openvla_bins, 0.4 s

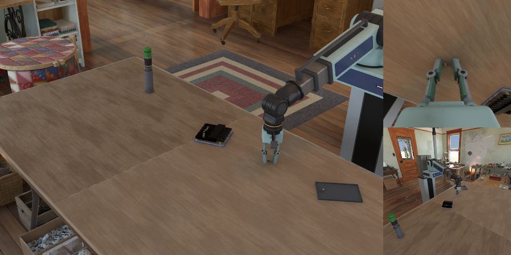R 296 118 1823, 1 87 50, -100 -2 5, 25. Base. Camera 1040, -1 -86 -50

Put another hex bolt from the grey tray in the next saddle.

132 129 127 127 34 73 66 128 128 128
